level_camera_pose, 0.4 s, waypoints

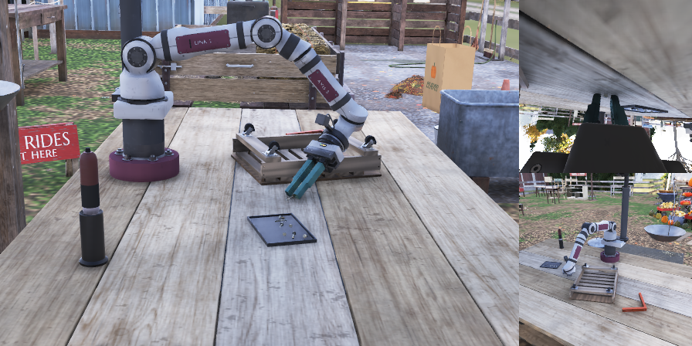R 88 461 1429, -57 59 -57, 71 0 -71, 15. Camera 475, 1 28 96, 100 -2 0
R522615607443559443571500429015

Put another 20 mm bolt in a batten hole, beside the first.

R522615607443559443571500429006
